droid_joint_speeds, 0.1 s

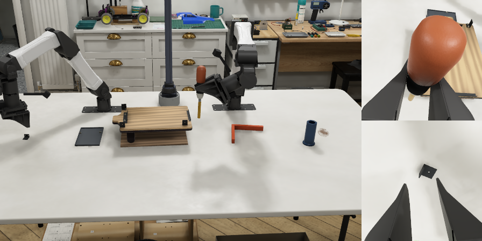R joints -47 32 75 71 93 12, 315 -575 64, -2 -5 -100, 86 51 -4, 37. L joints 5 18 84 67 27 97, 425 95 253, 1 -89 -45, -100 3 -9, 29. Camera 1876 -40 835, -90 5 -44, 5 100 0

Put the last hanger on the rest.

[0.02, -0.33, 0.58, -0.41, 0.21, 0.89, 0.57, -0.58, 0.01, -0.04, 0.04, 0.03, 0.05, 0.75]
